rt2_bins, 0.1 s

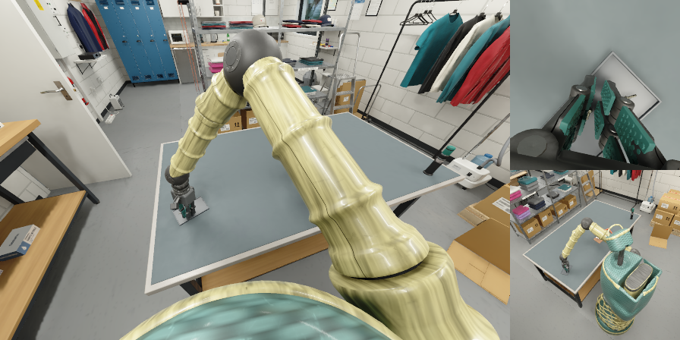R 630 211 23, -8 6 -99, 57 82 1, 11. Base. Head -10 42. Camera 132 -14 699, 73 -13 -67, -17 -99 0

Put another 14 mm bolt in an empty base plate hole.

0 128 128 128 128 128 128 243 128 128 128 128 128
